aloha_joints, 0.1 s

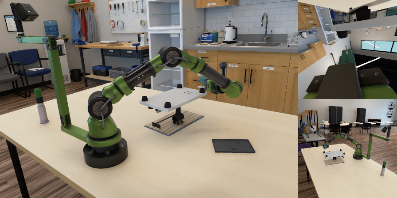R joints 37 55 -1 70 43 119 11, 532 -137 966, 48 88 -2, -88 48 -5, 6. Camera -481 -666 1258, 71 63 -32, 65 -76 -6
[0.642, 0.966, -0.017, 1.227, 0.755, 2.084, 0.184, 0.07]

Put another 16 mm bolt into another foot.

[0.628, 0.996, -0.018, 1.240, 0.817, 2.059, 0.208, 0.04]
